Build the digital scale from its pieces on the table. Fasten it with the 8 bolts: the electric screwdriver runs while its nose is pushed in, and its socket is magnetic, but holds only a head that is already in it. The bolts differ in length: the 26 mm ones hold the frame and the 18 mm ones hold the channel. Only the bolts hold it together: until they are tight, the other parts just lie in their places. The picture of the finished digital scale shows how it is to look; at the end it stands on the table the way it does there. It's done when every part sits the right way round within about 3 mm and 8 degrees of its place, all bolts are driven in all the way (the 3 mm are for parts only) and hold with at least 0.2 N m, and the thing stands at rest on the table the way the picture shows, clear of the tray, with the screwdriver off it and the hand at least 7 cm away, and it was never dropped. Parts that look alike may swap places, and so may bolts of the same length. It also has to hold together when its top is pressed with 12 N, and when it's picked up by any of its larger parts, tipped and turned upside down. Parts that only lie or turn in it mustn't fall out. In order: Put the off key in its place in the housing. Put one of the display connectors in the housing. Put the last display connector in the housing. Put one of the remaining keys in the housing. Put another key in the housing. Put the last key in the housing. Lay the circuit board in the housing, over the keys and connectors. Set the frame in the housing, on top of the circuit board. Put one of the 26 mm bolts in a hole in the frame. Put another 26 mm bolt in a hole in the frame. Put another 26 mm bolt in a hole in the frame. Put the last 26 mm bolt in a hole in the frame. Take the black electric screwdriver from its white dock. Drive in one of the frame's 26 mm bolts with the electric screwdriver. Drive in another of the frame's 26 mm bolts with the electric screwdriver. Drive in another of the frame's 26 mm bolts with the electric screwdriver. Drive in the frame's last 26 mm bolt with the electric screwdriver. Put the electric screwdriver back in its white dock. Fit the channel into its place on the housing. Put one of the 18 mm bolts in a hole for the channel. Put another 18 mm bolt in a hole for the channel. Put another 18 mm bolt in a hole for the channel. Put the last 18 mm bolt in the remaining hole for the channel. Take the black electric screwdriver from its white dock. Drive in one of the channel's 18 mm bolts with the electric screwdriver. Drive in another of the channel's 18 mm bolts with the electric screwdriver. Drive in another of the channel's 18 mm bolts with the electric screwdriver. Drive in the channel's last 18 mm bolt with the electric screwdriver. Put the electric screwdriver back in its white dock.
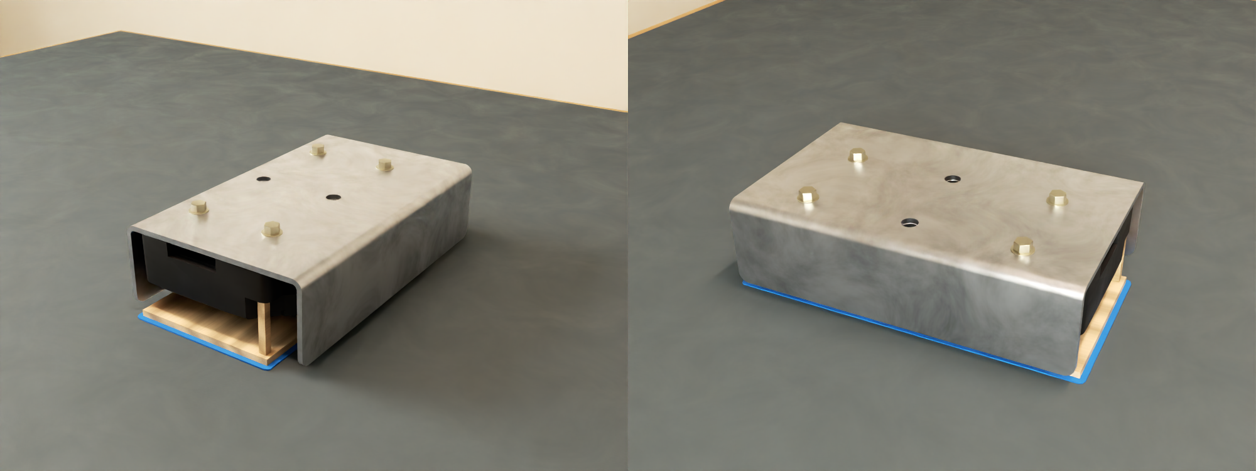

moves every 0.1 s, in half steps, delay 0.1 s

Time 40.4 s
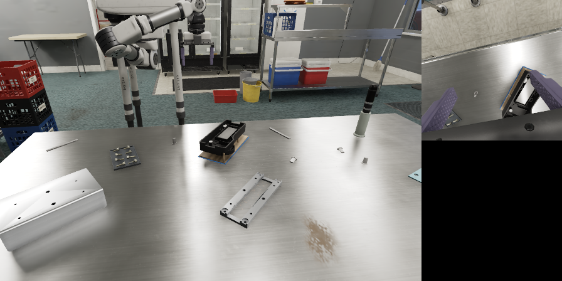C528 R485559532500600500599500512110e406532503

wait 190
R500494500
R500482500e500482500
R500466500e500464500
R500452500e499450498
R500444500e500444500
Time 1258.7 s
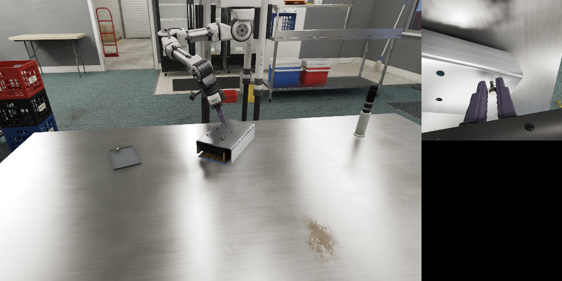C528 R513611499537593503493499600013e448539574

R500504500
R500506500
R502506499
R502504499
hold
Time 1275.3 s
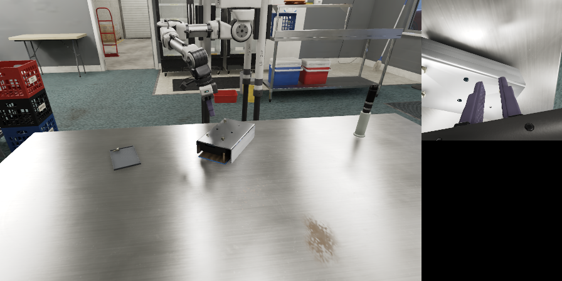C528 R495602494518598498489504599022e447526576

R393488468489492535497e502460499
R391494469489492535500
R390494467488494538500
R391498469490494537500e504478495
R390498469490492537500
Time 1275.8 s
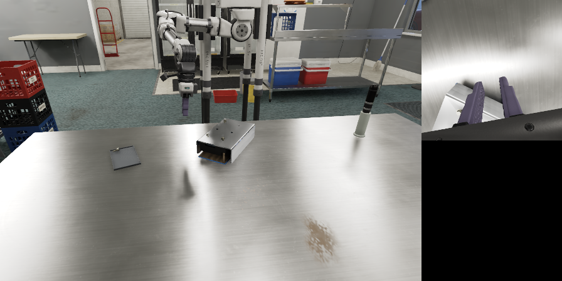C528 R467599485487598488480509598024e448518575

R390504471490492537500
R392508475491494539500e503494492
R395514471491494539500
R395516467491494539500
R396526464493494538500e504520473
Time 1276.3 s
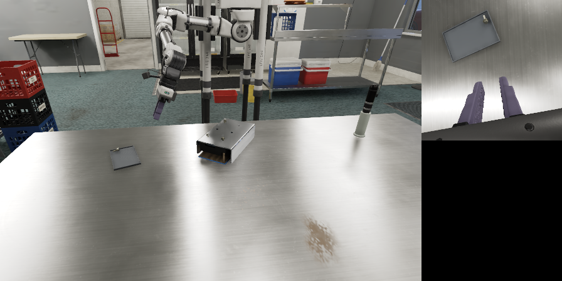C528 R439601478457588479471509595024e449517573

R397534466493494539500
R404550471493494539500
R413562475493494538500
R425570478493496535500
R438570480495496530500
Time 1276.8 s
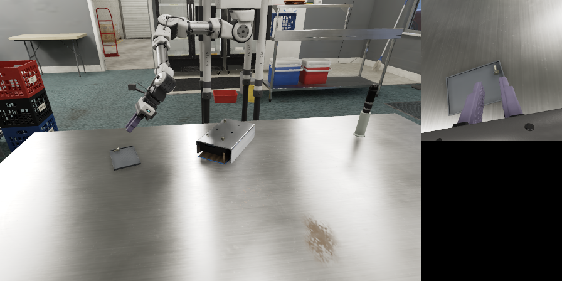C528 R414612470431567472464503593024e450530564

R459562485497496520500
R476550492498498510500
R491530496
hold
R502502499498500501500
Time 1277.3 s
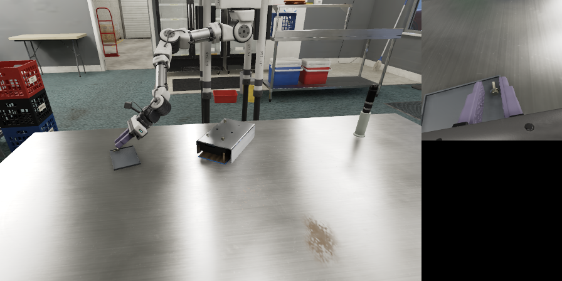C528 R405624468424558470463500593024e452539560

hold
hold
hold
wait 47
R498506501
R494514501
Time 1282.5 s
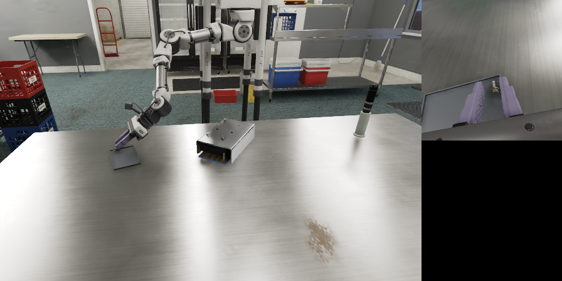C528 R406624467424557469463500593024e452540560

R494516501e504506491
R495514498
R498512496500498500500
R497510499502498499485
R498504501
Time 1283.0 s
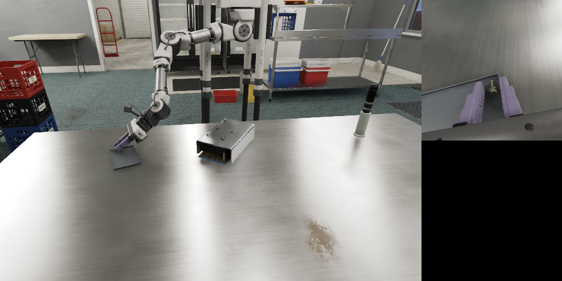C528 R404627467424557469462500593024e453541559

hold
hold
R500502500500500500500
hold
hold
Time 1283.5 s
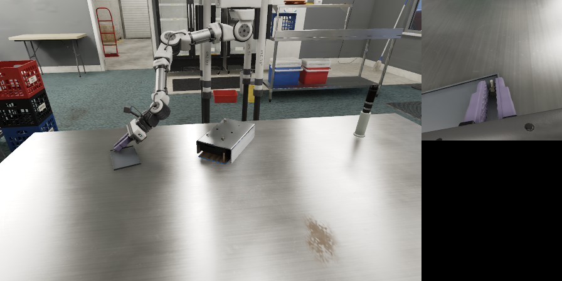C528 R404627467424557469462500592013e453541559

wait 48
R502496499
R507476501501500497500
R517450502504500495500
R536434508508500489500
R555428510510500481500
